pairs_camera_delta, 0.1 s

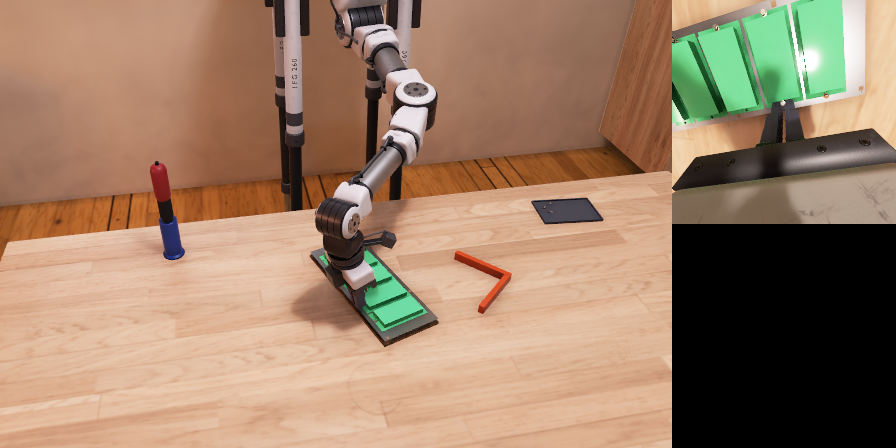R 45 152 1250, 18 72 67, 49 52 -70, 6. Base. Camera 894, 0 -81 -59

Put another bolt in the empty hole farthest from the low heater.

position x=+0 y=+2 z=-1 rotation rx=+0.0 ry=+0.0 rz=+0.0 grip=-6
